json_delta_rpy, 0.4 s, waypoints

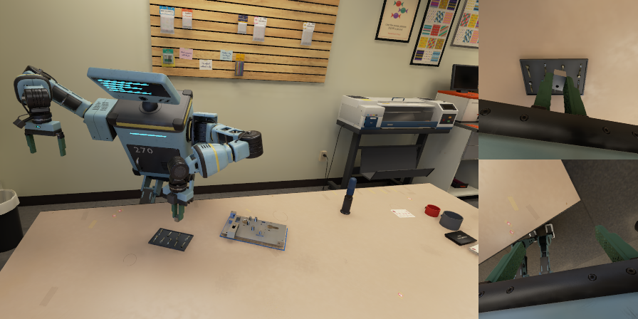R 415 -311 290, 0 0 -100, 0 -100 0, 110. L 473 220 92, 0 -1 -100, 39 92 -2, 18. Base. Camera 1389 478 731, -92 -3 -38, -7 100 7

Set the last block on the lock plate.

{"right": {"position": {"x": 0.2, "y": 0.3, "z": 1.5}, "rotation": {"roll": 0.0, "pitch": -0.1, "yaw": 0.0}}, "left": {"position": {"x": -5.1, "y": 45.3, "z": 1.1}, "rotation": {"roll": 0.5, "pitch": -0.1, "yaw": 27.1}, "grip": 0.09}, "base": {"forward": -0.1, "left": 0.2, "turn_left": 0.0}}
